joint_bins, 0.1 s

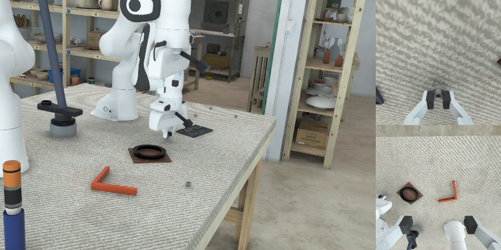R joints 9 -9 5 132 4 57 12, 534 -233 313, 0 5 -100, 0 -100 -5, 80. L joints 23 17 4 159 -15 5 27, 376 169 30, 0 0 -100, -26 -96 0, 13. Camera 952 -1217 528, -32 90 -29, 93 36 9

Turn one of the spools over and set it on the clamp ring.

130 125 124 136 149 119 113 229 107 117 152 131 147 134 112 32
